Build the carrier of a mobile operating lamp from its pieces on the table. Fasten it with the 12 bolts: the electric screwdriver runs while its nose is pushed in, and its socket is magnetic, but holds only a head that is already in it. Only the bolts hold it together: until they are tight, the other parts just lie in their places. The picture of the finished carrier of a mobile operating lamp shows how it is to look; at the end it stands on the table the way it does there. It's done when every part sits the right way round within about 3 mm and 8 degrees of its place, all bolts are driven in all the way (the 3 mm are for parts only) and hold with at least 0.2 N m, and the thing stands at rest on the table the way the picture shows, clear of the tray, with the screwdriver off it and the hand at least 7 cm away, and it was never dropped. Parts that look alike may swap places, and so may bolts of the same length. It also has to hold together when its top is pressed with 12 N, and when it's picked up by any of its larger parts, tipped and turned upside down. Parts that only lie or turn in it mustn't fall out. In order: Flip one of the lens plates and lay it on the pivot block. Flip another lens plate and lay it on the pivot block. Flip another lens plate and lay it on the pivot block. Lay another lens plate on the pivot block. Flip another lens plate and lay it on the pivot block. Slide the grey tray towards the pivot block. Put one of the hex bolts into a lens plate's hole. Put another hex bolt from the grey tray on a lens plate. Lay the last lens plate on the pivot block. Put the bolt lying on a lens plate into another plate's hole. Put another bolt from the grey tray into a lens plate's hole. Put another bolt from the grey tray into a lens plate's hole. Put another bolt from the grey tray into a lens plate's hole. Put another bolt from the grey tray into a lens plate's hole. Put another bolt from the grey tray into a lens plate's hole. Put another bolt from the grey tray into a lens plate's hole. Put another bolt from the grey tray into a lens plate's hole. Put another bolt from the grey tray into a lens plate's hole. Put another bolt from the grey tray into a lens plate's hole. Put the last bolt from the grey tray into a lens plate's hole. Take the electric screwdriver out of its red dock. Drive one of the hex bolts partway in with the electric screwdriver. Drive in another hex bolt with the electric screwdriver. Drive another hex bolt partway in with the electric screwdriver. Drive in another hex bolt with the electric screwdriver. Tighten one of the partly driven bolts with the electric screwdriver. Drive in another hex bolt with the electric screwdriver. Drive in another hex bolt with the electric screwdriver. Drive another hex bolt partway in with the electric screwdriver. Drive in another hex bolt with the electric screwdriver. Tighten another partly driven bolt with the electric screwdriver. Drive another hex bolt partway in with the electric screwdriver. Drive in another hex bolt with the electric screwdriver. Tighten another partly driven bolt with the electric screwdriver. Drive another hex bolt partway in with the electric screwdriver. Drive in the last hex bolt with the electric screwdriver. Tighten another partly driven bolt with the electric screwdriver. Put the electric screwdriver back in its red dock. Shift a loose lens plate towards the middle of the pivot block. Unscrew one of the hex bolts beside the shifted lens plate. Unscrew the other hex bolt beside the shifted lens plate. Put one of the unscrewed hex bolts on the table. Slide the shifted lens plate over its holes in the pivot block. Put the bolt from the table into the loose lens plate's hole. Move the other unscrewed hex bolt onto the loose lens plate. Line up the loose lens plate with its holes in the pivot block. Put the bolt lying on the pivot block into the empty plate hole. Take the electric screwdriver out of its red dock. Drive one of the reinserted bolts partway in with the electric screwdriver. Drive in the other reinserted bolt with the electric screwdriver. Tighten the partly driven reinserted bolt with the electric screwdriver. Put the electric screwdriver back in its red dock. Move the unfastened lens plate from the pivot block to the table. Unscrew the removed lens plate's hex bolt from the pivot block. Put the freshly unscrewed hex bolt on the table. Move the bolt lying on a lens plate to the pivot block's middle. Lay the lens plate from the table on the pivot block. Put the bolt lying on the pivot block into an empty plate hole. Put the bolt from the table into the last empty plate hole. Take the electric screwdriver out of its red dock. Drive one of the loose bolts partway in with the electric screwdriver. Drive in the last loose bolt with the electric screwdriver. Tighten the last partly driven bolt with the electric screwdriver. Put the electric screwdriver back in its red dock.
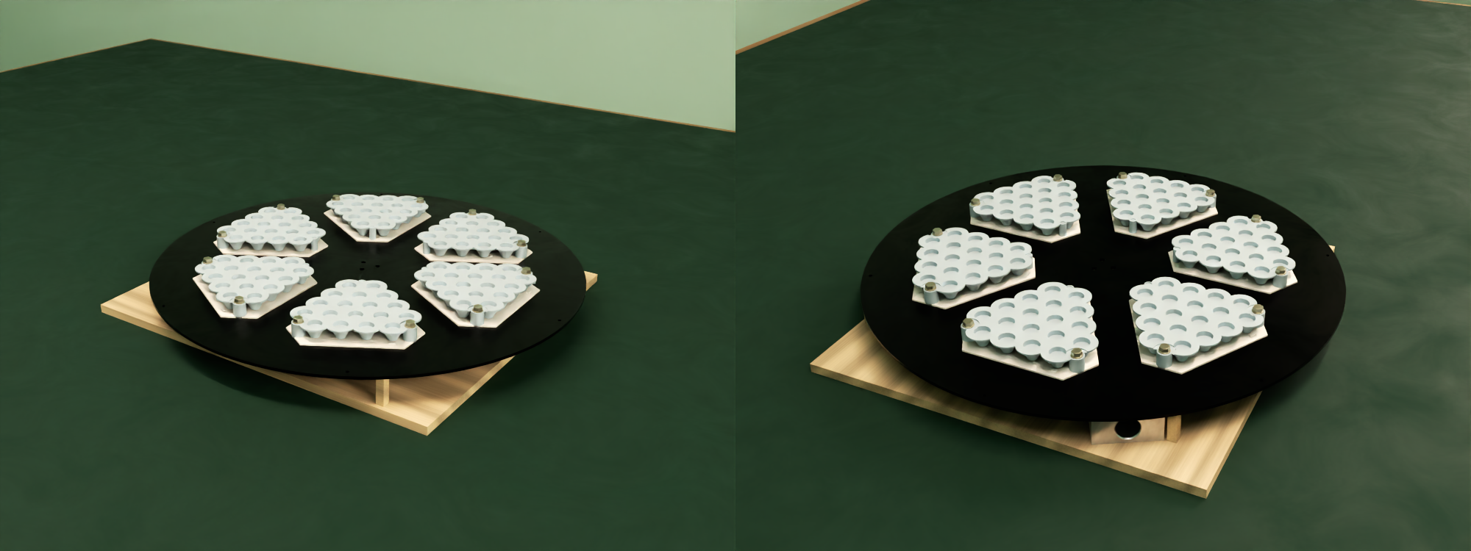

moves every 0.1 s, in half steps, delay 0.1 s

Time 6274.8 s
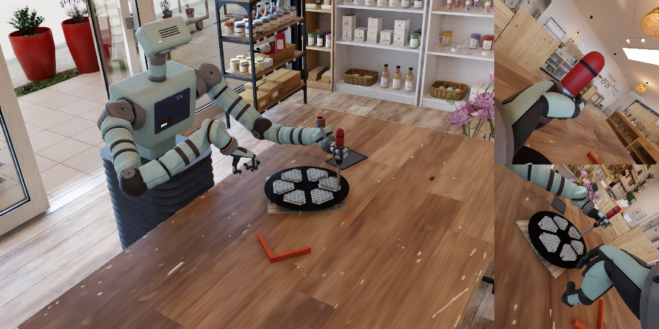C529 R484713618502600501598498521018t514518591i514560592m505536562e400692578 L561709624452497412412502548000t530445585i517470560m505471559e501719717

Lt498497499
hold
hold
hold
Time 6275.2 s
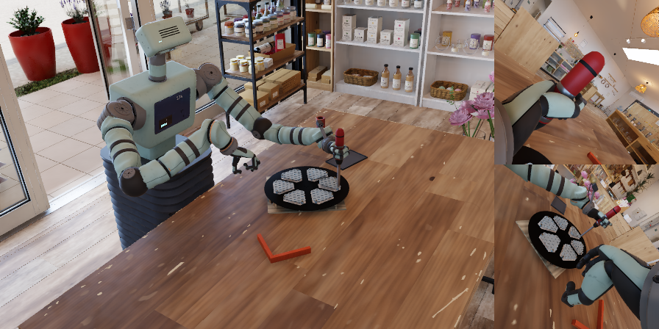C529 R484713618502600501598498521018t514518591i514560592m505536562e400692578 L561709624452497412412502548000t530445586i517470560m505471559e501719717

hold
hold
hold
hold
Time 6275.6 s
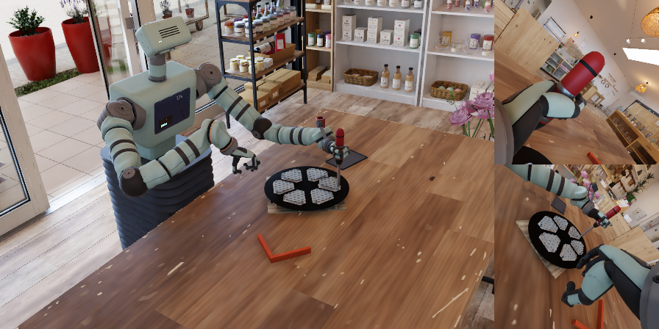C529 R484713618502600501598498521018t514518591i514560592m505536562e400692578 L561709624452497412412502548000t530445586i517470560m505471559e501719717

hold
hold
hold
hold
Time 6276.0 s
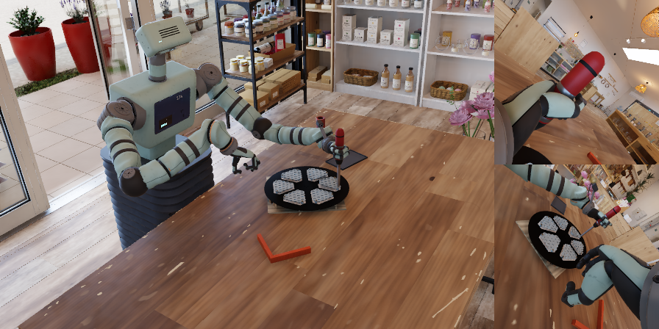C529 R484713618502600501598498521018t514518591i514560592m505536562e400692578 L561709624452497412412502548000t530445586i517470560m505471559e501719717

Lt498496498m499491488
hold
hold
hold
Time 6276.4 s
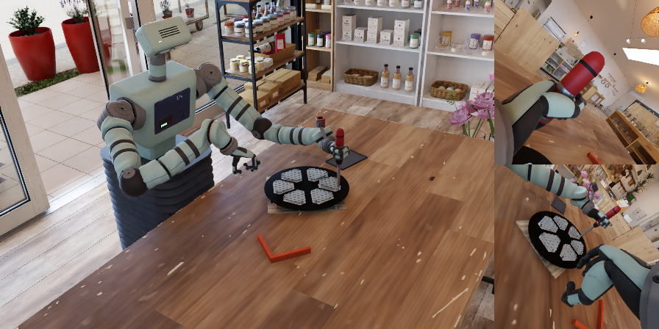C529 R484713618502600501598498521018t514518591i514560592m505536562e400692578 L561709624452497412412502548000t530445586i517470560m504471559e501719717

hold
Lm500491488
Lt499496497
Lm501491488
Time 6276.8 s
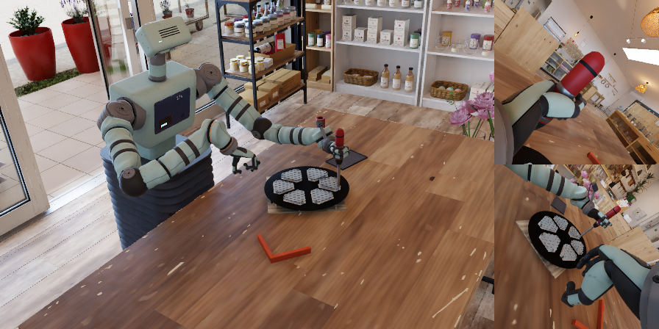C529 R484713618502600501598498521018t514518591i514560592m505536562e400692578 L561709624452497412412502548000t530445586i517470560m504471559e501719717

hold
hold
hold
hold
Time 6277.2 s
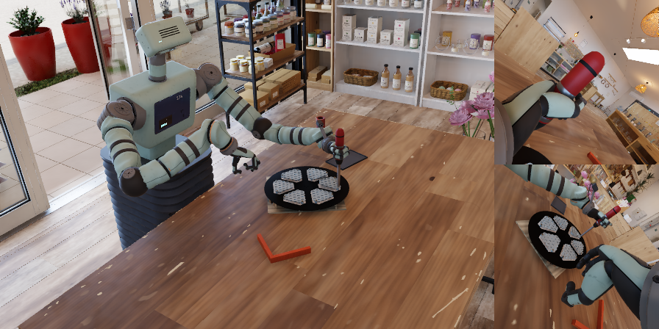C529 R484713618502600501598498521018t514518591i514560592m505536562e400692579 L561709624452497412412502548000t530445585i517470560m505471559e501719717

hold
hold
Lt498497498
hold
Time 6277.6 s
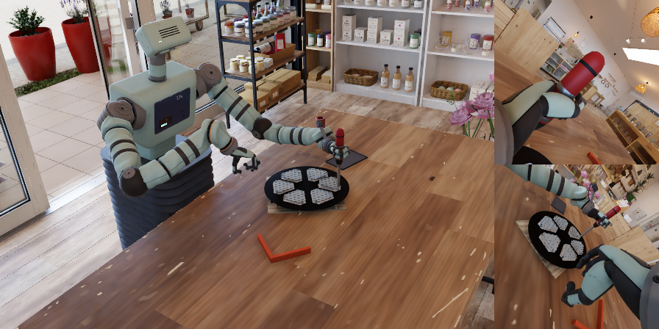C529 R484713618502600501598498521018t514518591i514560592m505536562e400692578 L561709624452497412412502548000t530445585i517470560m505471559e501719717

hold
hold
hold
Lt498497499
